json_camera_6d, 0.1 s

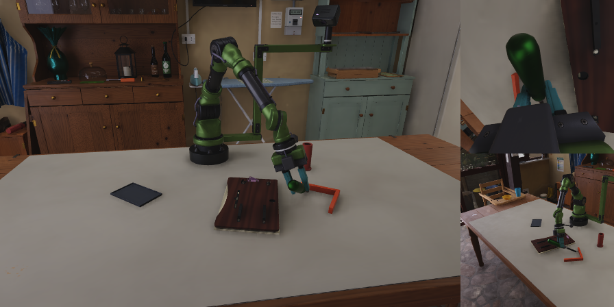R 211 103 944, 36 91 20, -90 28 35, 32. Camera 507, 0 -93 -36
{"arm": {"position": [0.211, 0.103, 0.944], "rotation": [-0.264, 0.300, -0.916, -0.895, 0.277, 0.349], "gripper": 0.032}}

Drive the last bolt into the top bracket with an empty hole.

{"arm": {"position": [0.210, 0.101, 0.943], "rotation": [-0.254, 0.289, -0.923, -0.889, 0.307, 0.340], "gripper": 0.000}}
